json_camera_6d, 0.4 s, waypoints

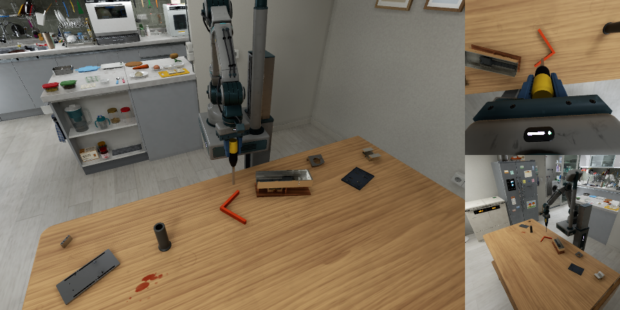R 2 -12 894, 2 82 58, -93 23 -29, 34. Base. Camera 811, -2 -81 -59
{"arm": {"position": [0.002, -0.012, 0.894], "rotation": [0.370, 0.533, -0.761, -0.929, 0.227, -0.292], "gripper": 0.034}, "base": [0.000, 0.000, 0.000]}

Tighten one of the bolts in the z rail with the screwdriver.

{"arm": {"position": [0.094, -0.042, 0.961], "rotation": [0.574, 0.465, -0.674, -0.818, 0.354, -0.453], "gripper": 0.000}, "base": [0.000, 0.000, 0.000]}
